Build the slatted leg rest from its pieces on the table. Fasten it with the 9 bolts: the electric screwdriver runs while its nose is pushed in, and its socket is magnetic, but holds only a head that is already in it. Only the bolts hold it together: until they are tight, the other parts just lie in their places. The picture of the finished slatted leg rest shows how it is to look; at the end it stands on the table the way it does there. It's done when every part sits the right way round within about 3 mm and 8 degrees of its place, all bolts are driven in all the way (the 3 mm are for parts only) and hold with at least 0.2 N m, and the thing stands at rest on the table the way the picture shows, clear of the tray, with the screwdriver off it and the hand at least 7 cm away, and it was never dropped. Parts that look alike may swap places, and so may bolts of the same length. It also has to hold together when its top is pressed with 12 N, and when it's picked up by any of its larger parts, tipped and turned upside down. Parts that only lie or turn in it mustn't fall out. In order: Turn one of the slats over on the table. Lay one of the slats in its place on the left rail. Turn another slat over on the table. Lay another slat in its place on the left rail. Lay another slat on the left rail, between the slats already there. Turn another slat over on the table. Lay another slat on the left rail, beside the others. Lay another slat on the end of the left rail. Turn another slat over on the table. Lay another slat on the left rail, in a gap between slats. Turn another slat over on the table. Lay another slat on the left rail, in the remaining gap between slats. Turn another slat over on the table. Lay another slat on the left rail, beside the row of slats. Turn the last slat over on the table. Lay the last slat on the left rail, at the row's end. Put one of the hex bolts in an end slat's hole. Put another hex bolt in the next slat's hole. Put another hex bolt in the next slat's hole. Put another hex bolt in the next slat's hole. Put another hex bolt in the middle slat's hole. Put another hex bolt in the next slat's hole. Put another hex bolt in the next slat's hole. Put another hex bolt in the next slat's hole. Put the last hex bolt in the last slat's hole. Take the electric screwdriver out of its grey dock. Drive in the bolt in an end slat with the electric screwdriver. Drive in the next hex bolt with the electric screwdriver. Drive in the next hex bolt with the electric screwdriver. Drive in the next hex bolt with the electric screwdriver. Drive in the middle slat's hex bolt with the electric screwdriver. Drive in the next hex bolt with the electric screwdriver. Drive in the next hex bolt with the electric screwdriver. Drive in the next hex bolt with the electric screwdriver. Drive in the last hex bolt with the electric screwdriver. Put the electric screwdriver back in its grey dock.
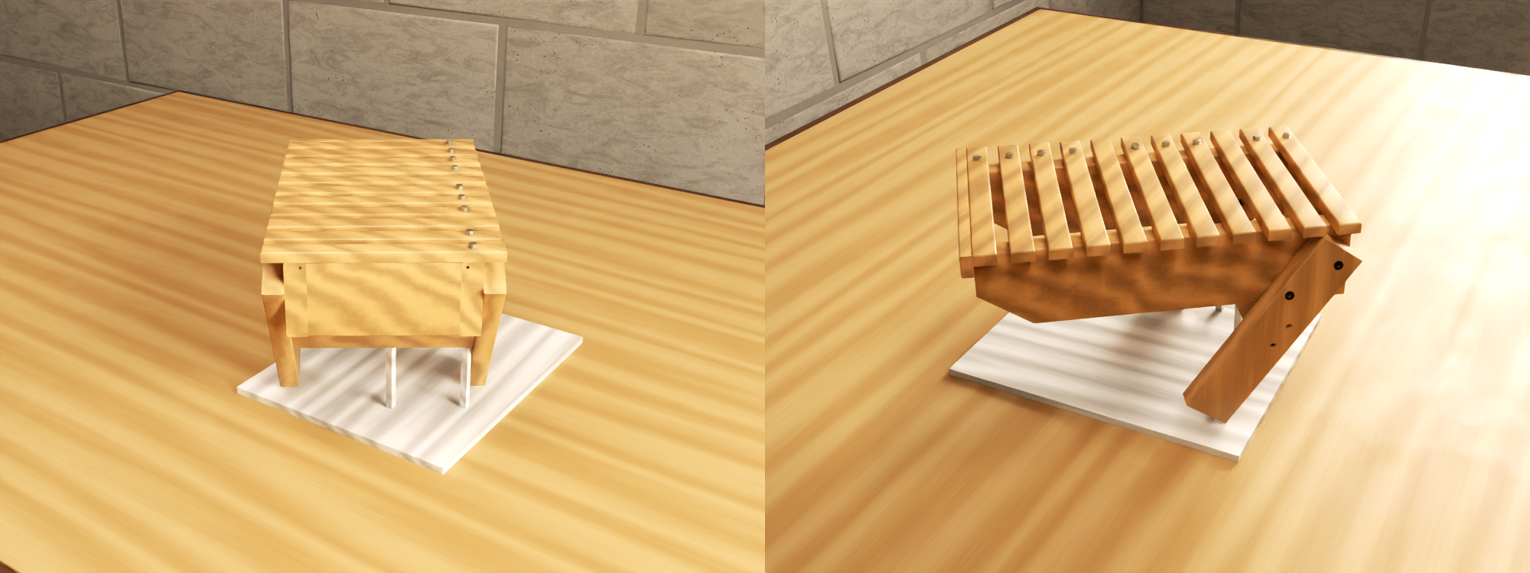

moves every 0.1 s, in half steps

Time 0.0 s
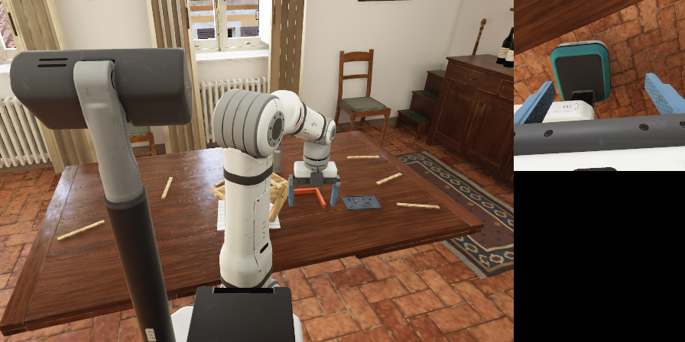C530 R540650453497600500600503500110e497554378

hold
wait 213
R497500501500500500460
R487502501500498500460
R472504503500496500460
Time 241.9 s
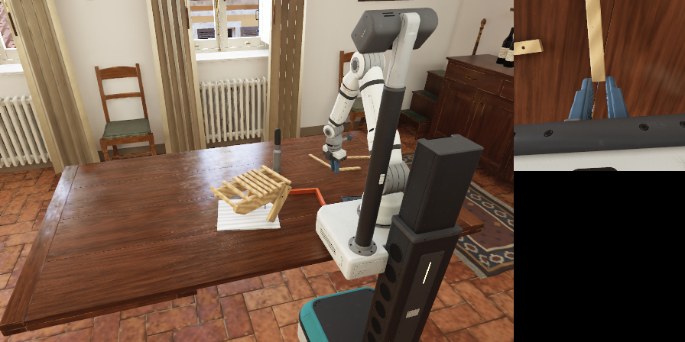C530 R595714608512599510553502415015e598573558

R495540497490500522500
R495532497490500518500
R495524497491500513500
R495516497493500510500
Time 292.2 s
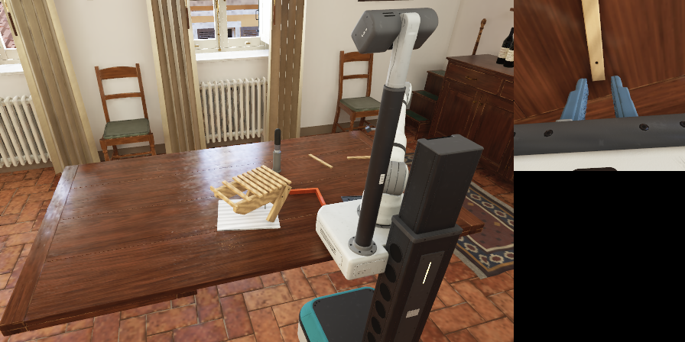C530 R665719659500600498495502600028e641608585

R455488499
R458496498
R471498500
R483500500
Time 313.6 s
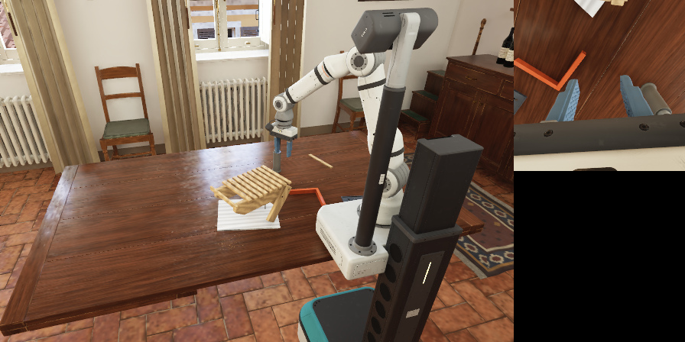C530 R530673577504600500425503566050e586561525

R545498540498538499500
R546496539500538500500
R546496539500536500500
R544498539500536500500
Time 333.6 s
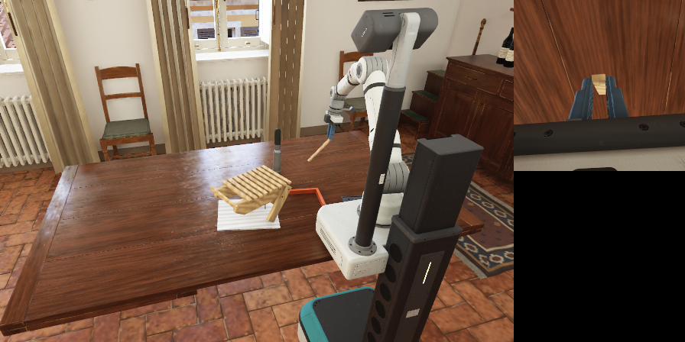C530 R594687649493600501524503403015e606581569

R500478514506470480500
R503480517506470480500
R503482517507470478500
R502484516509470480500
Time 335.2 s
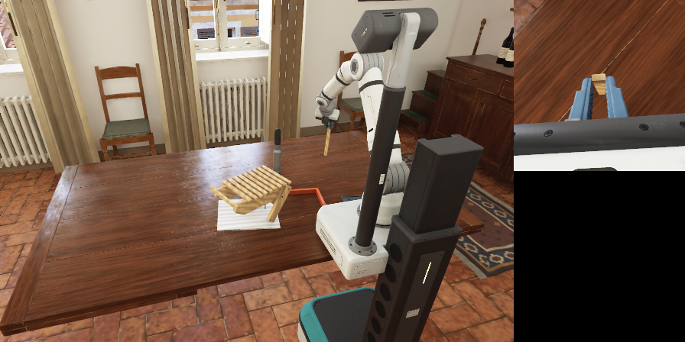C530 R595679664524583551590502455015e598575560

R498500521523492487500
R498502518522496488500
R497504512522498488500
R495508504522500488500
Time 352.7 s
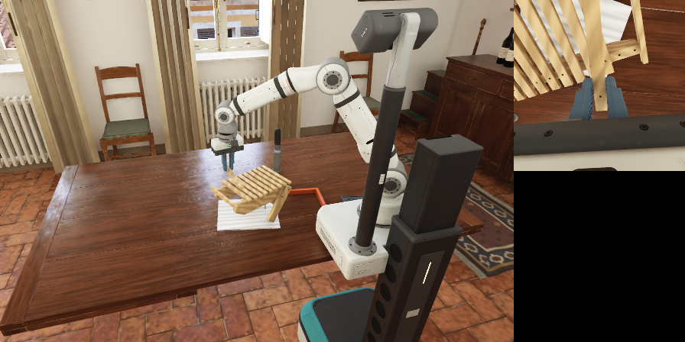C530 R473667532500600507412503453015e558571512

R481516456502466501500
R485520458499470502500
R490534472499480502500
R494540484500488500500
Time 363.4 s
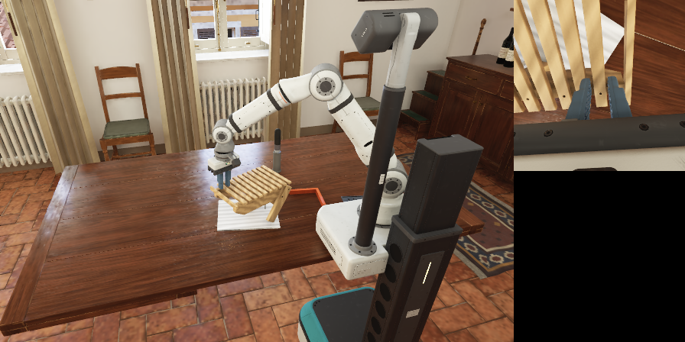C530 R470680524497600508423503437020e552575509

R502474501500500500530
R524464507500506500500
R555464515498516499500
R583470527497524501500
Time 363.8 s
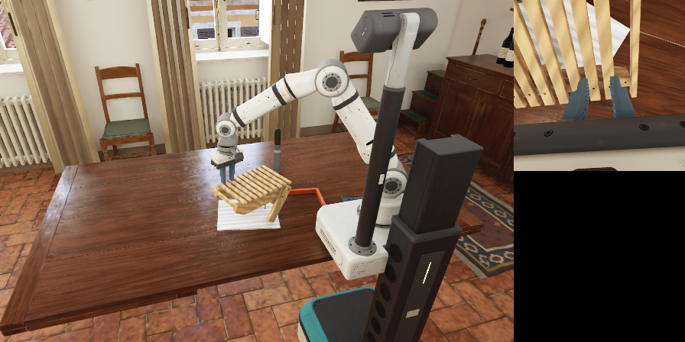C530 R475674525498600507419503441030e558571509

R599482533499528502500
R605490535499530502500
R603494533500530500500
R603492536500530500500
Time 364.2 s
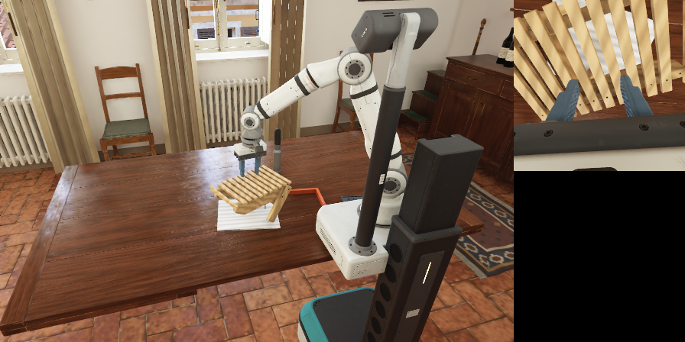C530 R497671532498600507409501459050e575562510

R605492537500530500500
R608492537500530500500
R608492537500530500500
R608492537500532500500
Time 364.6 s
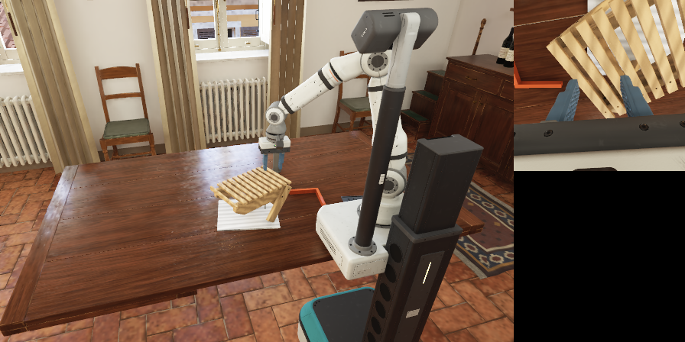C530 R519670540498600507402500480050e592557509

R608490537500532500500
R605490537500530500500
R603490536500530500500
R605490537500530500500
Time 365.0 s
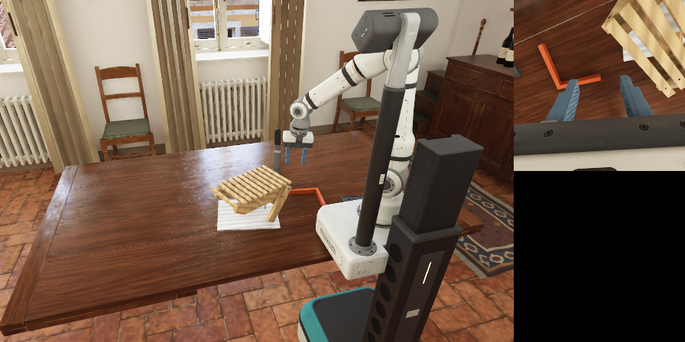C530 R541668548498600506400498503050e608554504

R608490537500530500500
R606492536501530498500
R605494535501530498500
R604492539503532499500
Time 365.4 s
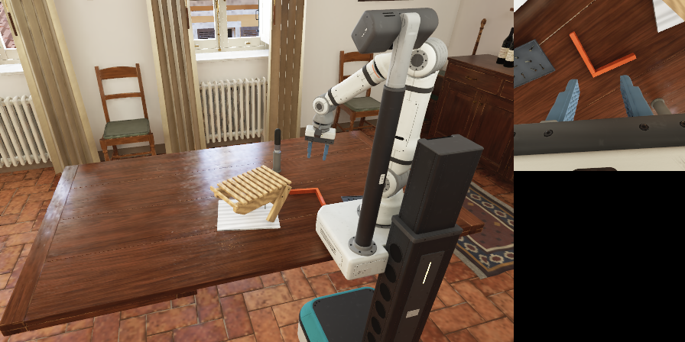C530 R564666555499600507403497525050e618554496

R605490542502532501500
R605490542500530500500
R606490543501530498500
R605490545501530498500
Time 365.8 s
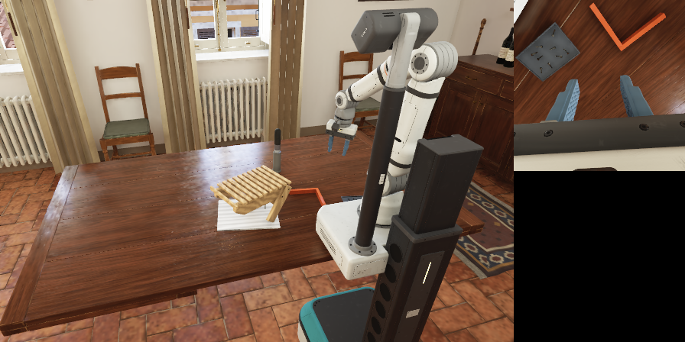C530 R586665564499600507412496547050e619555487

R603492543501530498500
R602492545501530498500
R604492546503530499500
R607490541503532499500
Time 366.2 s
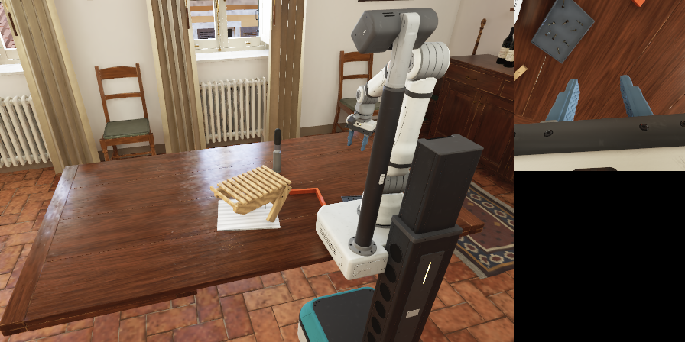C530 R607663573500600508424495565050e614555489

R608490537501532498500
R608490537501530498500
R607488541501530498500
R608488544501530498500
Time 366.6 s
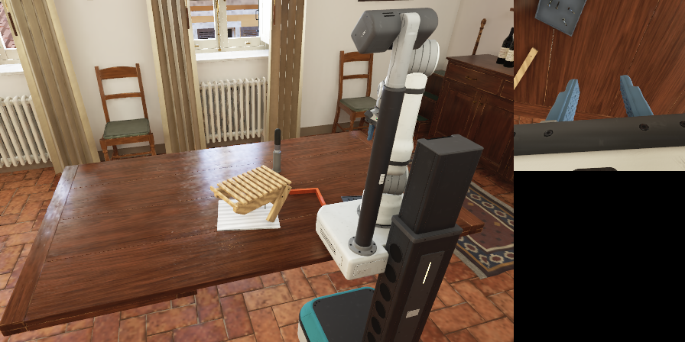C530 R630661580501600508441494581050e612554497

R608490544501530498500
R606492540501530498500
R603494536501530498500
R605496537501530498500
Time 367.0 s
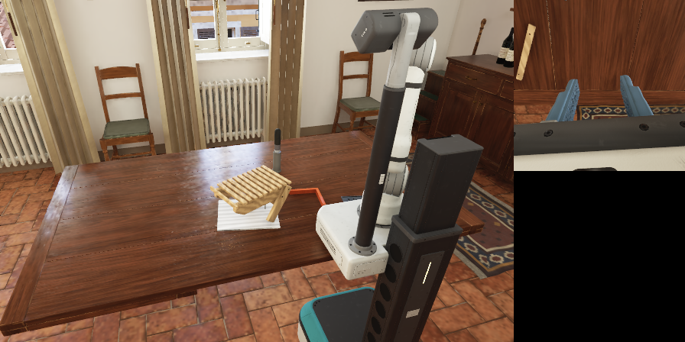C530 R651659588502600509460493592050e617555509

R610496541503532499500
R610496541503532499500
R606498536501530498500
R603496536501530498500
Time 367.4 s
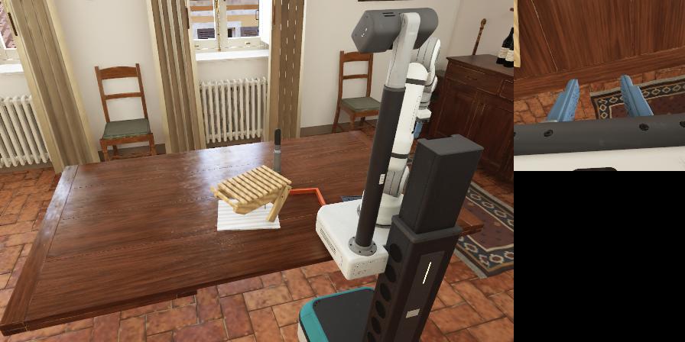C530 R673659596504600509482492598050e626557520

R603494541501530498500
R600494541501530498500
R595494538501528498500
R584494530503524499500
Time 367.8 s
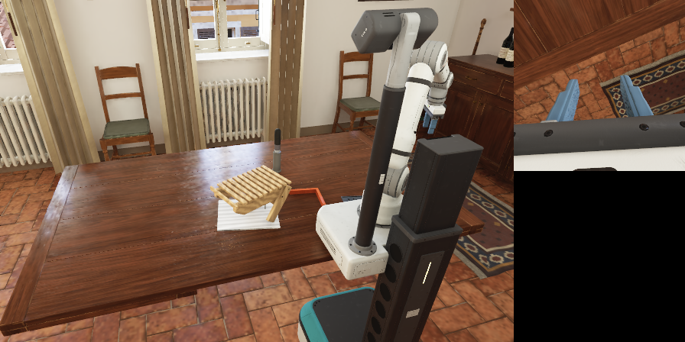C530 R694657604506599508504491600050e638562531

R569496523503518499500
R548496515501512498500
R529496510501508498500
R514496505501504498500
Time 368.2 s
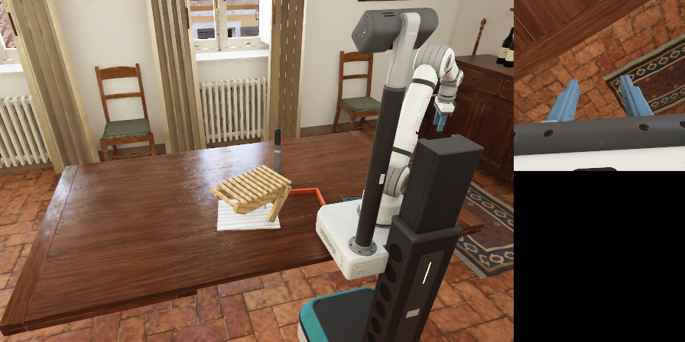C530 R705656608507599509514490599050e644566536

R504498501
hold
hold
hold
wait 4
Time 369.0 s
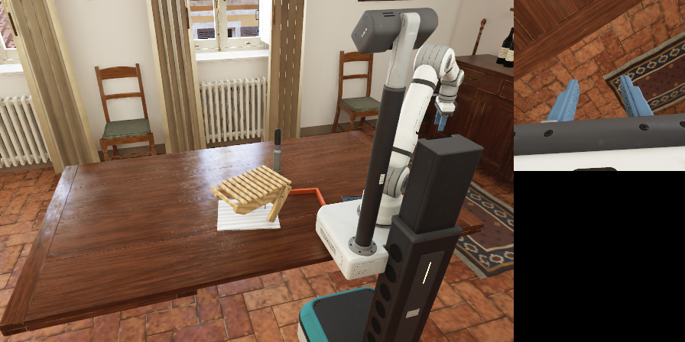C530 R706656608507599509515490598050e644566536

R504500498500502500500 B496500493
R515500488500504500500 B488500481
R535498470500508500500 B480501463
R553498454500512500500 B472501446
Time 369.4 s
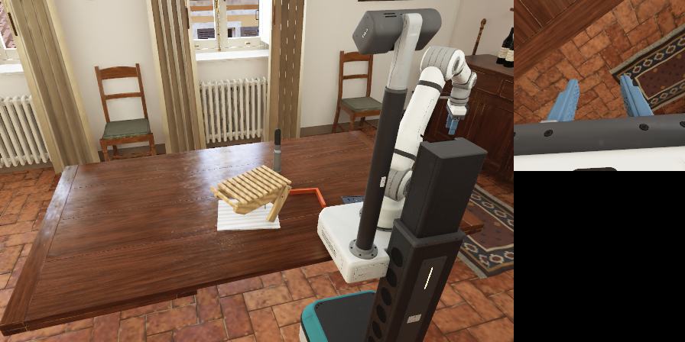C530 R717656594508599508523490597050e647566530

R564500449500514500500 B465501429
R563500443500514500500 B460502414
R555498440500514500500 B458501402
R545500448500514500500 B456502394
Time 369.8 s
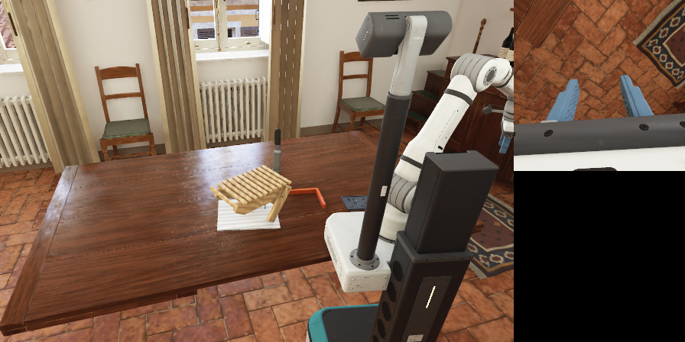C530 R746656546510599506548490587050e661567505

R532500459500510500500 B456504392
R513498470501506498500 B459504393
R501500491 B465503399
R494506520497498501500 B469507416
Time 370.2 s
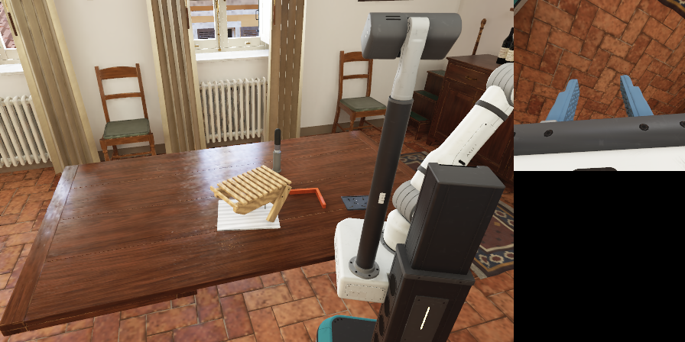C530 R764657494511599503569490572050e670567475

R465496549498490499500 B475508438
R458496580500484500500 B487506457
R468508601499482502500 B493509480
R455498595498484499500 B493511487
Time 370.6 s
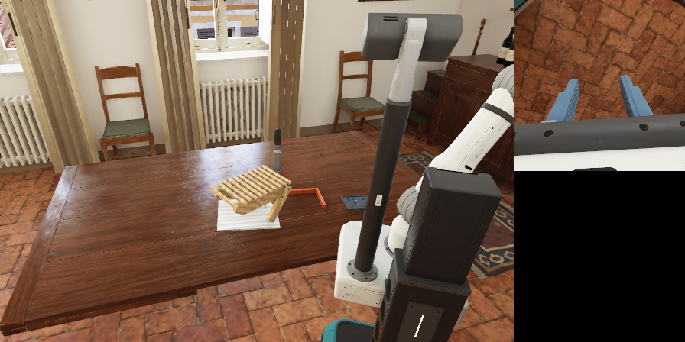C530 R760656492511599503568490573050e669566466

R466494557501490498500 B487511475
R497502505502498501500 B479511461
R510500463502506501500 B471510453
R513496456500508500500 B465507448
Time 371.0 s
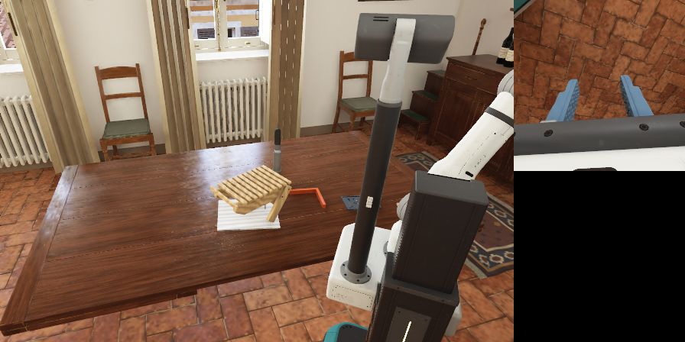C530 R759656466512599502577490563050e666565455

R518500459500506500500 B462505439
R519504455500506500500 B460506426
R510498446501508498500 B461505420
R506498456500508500500 B466502421
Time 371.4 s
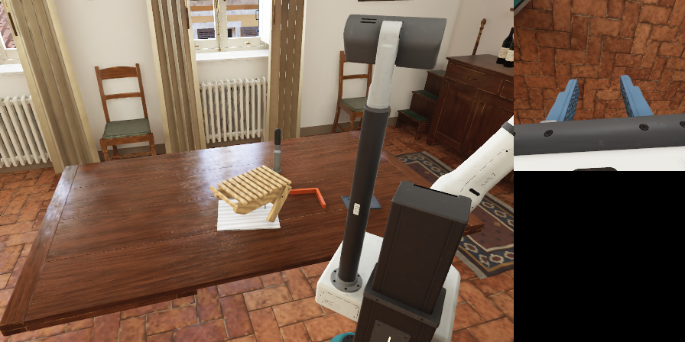C530 R757656412512599499590489543050e662566428

B468505426
R497498515500498500500 B472507442
R493490546499492497500 B482503459
R516508569499488502500 B490504474
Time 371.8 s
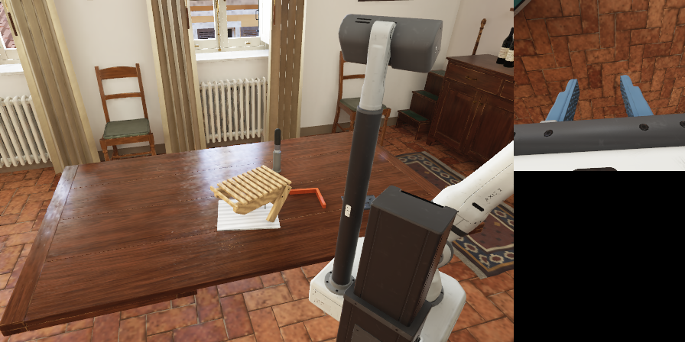C530 R749657383511599497595490530050e656566407

R511504584499486502500
R499494584498486499500 B500507502
R508502571500488500500 B501506511
R505502557500488500500 B501506524
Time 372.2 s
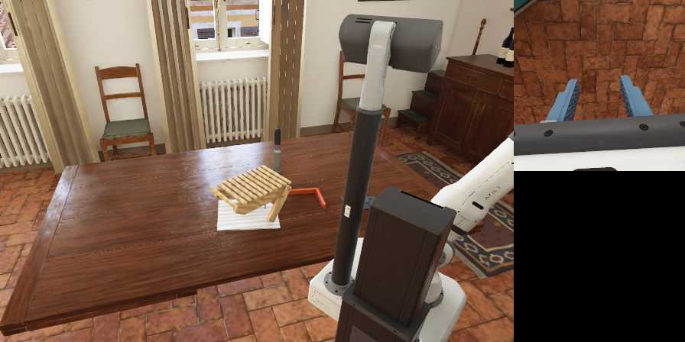C530 R749656399511599498591491539050e655565411

R501498559501488498500 B502507538
R500498565500488500500 B502507552
R500500568500488500500 B501507565
R496500563500488500500 B501507575
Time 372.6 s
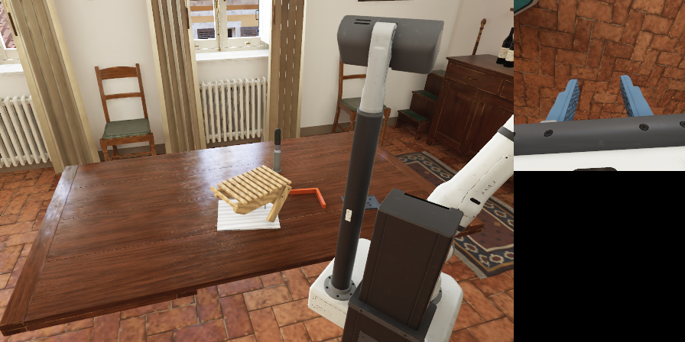C530 R748656428512599500582490556050e654565421

R492500558502488501500 B501508586
R489500555502490501500 B501508595
R486500549500490500500 B501509604
R484500542501492498500 B502510610
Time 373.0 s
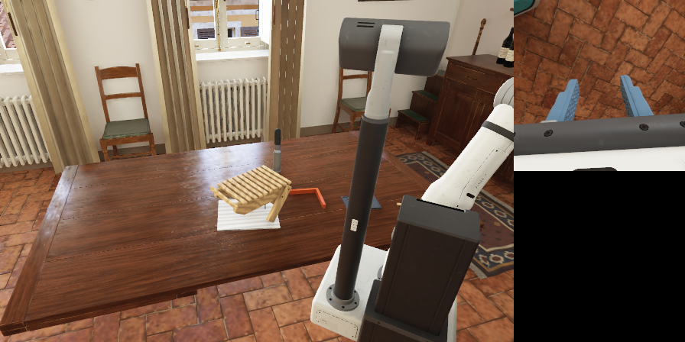C530 R738656466511599503564490576050e650564434

R481500538500494500500 B502511613
R486500524500494500500 B500510617
R491500513 B500513617
R488500511 B501515613
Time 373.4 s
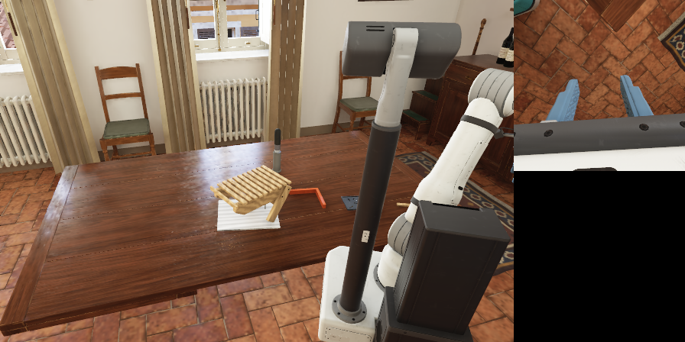C530 R717656504510599506541490591050e641564447

R492500504 B499514614
R502498489 B500517610
R505498486500504500500 B503521591
R518502476500508500500 B500516577
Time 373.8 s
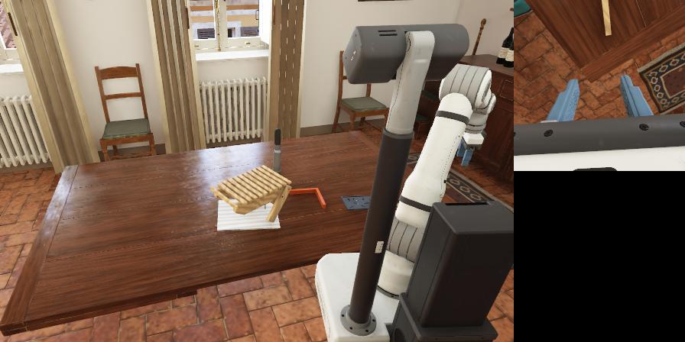C530 R689656531508599508517491598050e630563457

R552500455502510501500 B499518574
R537500467500510500500 B498522562
R518500481498508499500 B496520557
R532500474502508501500 B496521555
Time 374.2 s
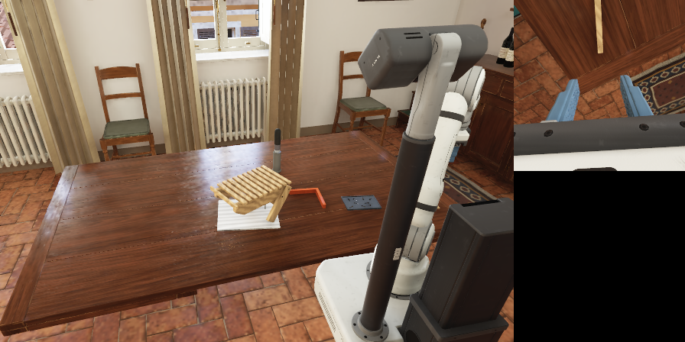C530 R681656537507599509509490599050e626563460

R522500481500506500500 B496524545
R517500485498506499500 B495523537
R533500476500506500500 B496524529
R532500478500508500500
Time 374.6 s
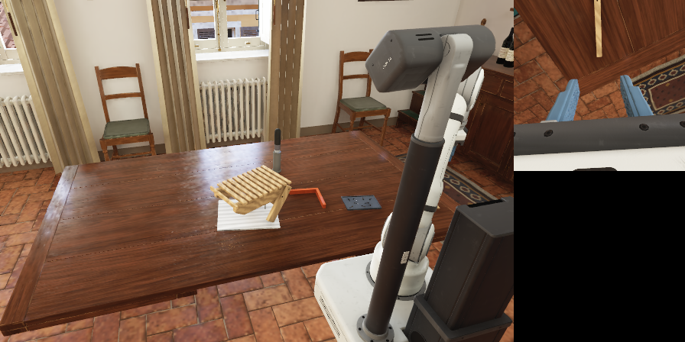C530 R679656538507599509508490599050e624563460

R528500480500508500500
R531500480500506500500
R523500484500504500500
R511500491500504500500
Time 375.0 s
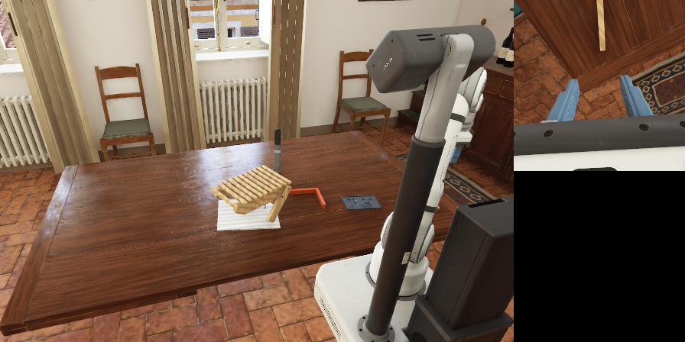C530 R683656535507599509511490599050e626564459

R506498494
R506498494
R505500496
R504500498500502500500
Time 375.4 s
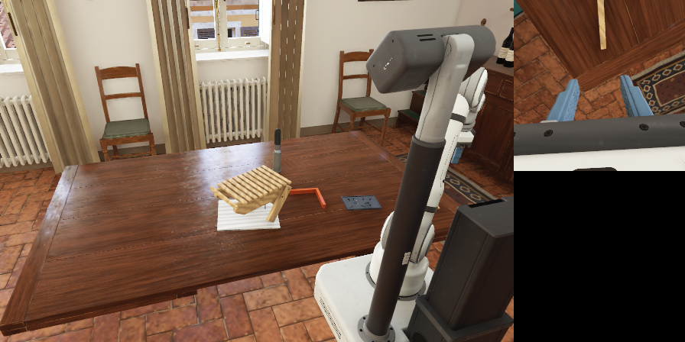C530 R684656534507599509512490599050e626563459

hold
R500500500500498500500 B500500500
R497500501500498500500
hold
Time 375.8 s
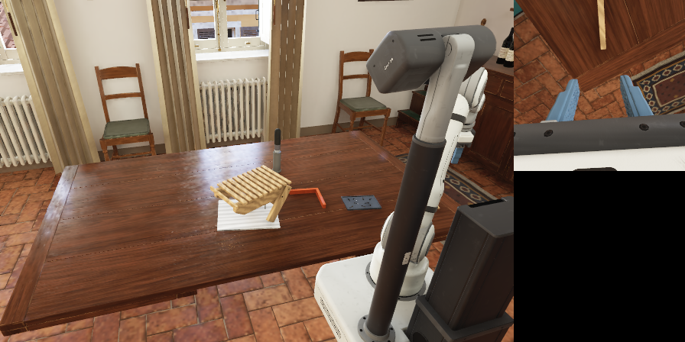C530 R684656534507599509512490599050e626563459

R500500500
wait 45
R500500500500500500476
R497504501499500497500
R493512503497500493500
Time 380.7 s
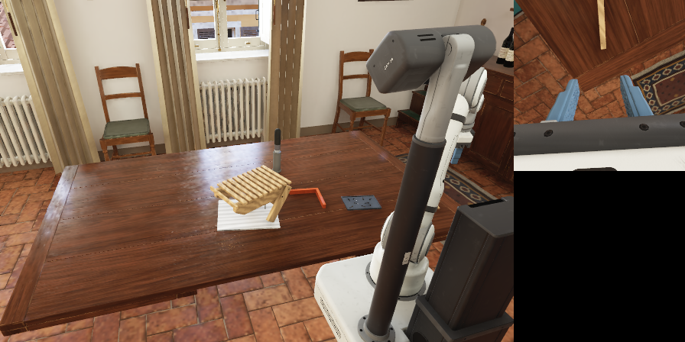C530 R683657534508599509512490599046e626563459

R483530510496500485500
R473552518494500477500
R464566521492500473500
R458570520491502470500
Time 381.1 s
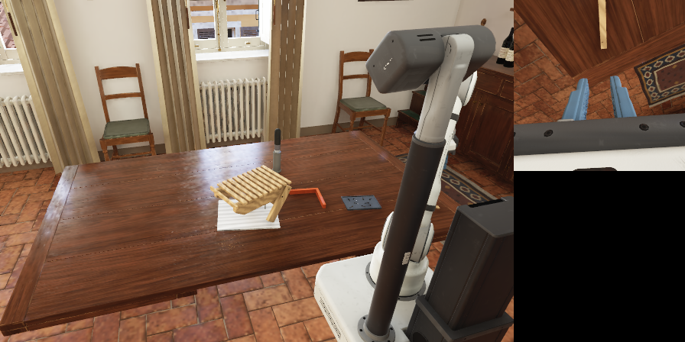C530 R678668538525597504511494599026e623564463

R459568518491502470500
R463564519493500471500
R466562518492502473500
R466564515492502473500
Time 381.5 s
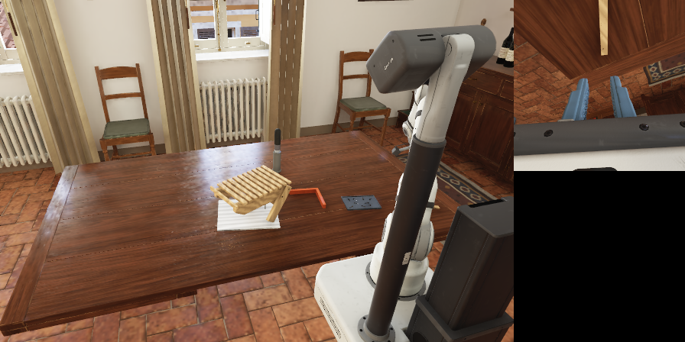C530 R670682541545589497511498599026e619568473

R466566515493502471500
R463566516492502468500
R459568521492504466500
R458574522492504466500
